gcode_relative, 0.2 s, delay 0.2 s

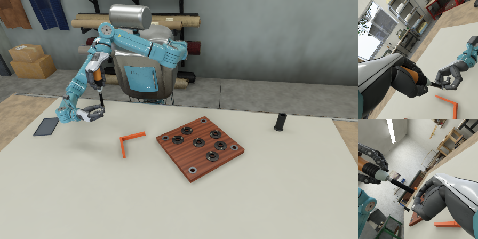R 596 -24 957, -56 81 16, 82 57 0, 0, tips 18 40 106, 19 53 108, 7 44 64. L 603 -19 1078, 13 6 -99, -96 24 -11, 21, tips 15 -23 125, 24 -61 125, 6 -57 125. Base. Camera 1351 481 1550, -76 -16 -63, -18 98 -3

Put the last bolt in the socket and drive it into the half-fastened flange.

T2 G91 G1 X-1.5 Y-0.9 Z-0.9 A0.0 B0.0 C-0.5 S5.8
